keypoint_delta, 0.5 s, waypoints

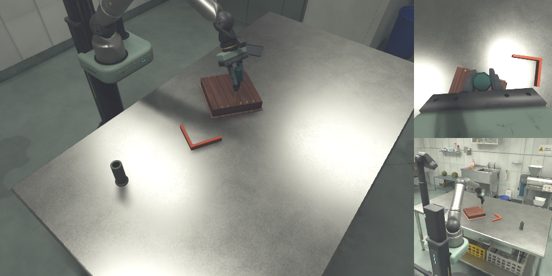R 127 746 961, 29 87 -40, -81 0 -59, 29. Base. Camera 933, 0 75 66, 100 0 0

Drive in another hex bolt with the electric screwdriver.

R501505500475500483521500517
